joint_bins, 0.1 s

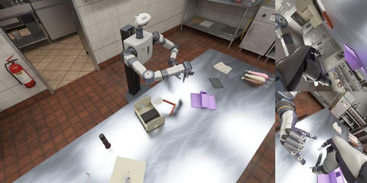R joints 83 17 -75 72 101 -70 -36, 589 42 167, -1 -1 -100, 3 100 -1, 50, tips 15 2 125, 15 91 126, 6 45 63, -10 43 56, -22 42 51. L joints 34 46 -63 126 -26 -32 -13, 544 61 145, 100 0 -5, 0 100 -2, 67, tips 15 9 124, 15 -103 125, 6 -43 74, -10 -40 66, -21 -39 60. Torso joints 605. Base. Camera 903 -958 1075, -47 47 -75, 76 65 -7

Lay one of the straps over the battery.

128 138 127 139 123 132 142 93 128 128 128 128 128 128 128 128 128 128 128 128 128 128 128 136 137 127 133 147 128 130 177 128 128 128 128 128 128 128 128 128 128 128 128 128 128 128 128 128 128 128
